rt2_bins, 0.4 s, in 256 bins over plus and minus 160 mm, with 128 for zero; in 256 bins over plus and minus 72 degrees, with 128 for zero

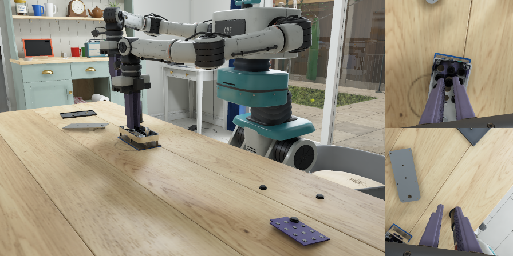R 484 -286 920, -1 0 -100, -80 -60 1, 22. L 503 -26 813, 0 0 -100, -91 -42 0, 17. Base. Camera 849 1120 1112, -43 -86 -26, -90 45 0

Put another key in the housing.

0 128 128 128 128 128 128 210 128 128 120 128 128 128 232 128 128 128
